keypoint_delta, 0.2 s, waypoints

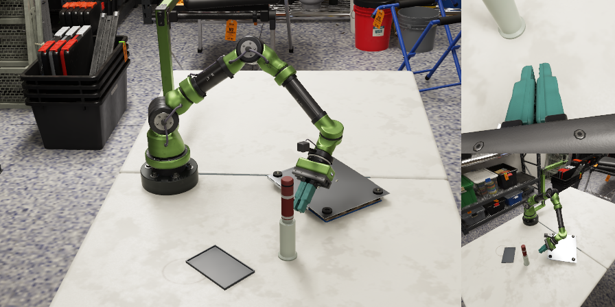R 138 956 1491, -44 65 -62, -82 0 58, 6. Camera 1019, -2 47 88, 100 4 0

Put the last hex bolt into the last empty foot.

R531509521490471482499471474
